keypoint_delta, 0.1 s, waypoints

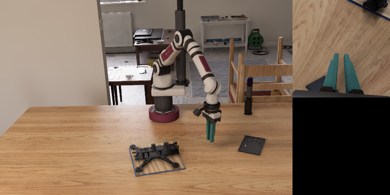R 239 752 1300, -2 100 3, -44 -3 90, 12. Camera 830, -2 38 92, 100 6 0

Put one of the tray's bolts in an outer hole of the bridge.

R627513534520499504489501489
